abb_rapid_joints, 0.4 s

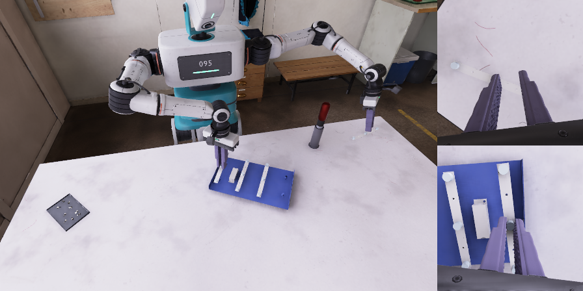R joints 97 9 -108 104 -87 72 135, 363 15 70, 1 0 -100, -66 -75 0, 11. L joints 76 109 -95 84 -89 58 21, 268 729 69, 19 17 -97, 70 -71 1, 27. Torso joints 325. Base. Camera 1037 -87 801, -73 10 -68, 17 98 -4
T_ROB_R: MoveAbsJ [97.1,9.0,-108.1,103.8,-87.4,72.0,134.6], vmax, fine, tool0;
T_ROB_R: g_MoveTo 11.5;
T_ROB_L: MoveAbsJ [75.8,109.0,-94.8,84.5,-88.6,58.4,21.2], vmax, fine, tool0;
T_ROB_L: g_MoveTo 27.5;
Set_torso [324.7];
Set_base [0.0,0.0,0.0];

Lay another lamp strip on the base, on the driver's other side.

T_ROB_R: MoveAbsJ [95.8,7.7,-109.0,102.6,-88.5,71.2,137.5], vmax, fine, tool0;
T_ROB_R: g_MoveTo 0.4;
T_ROB_L: MoveAbsJ [75.6,108.3,-98.2,78.4,-84.5,55.2,14.6], vmax, fine, tool0;
T_ROB_L: g_MoveTo 28.1;
Set_base [-0.1,0.0,0.0];
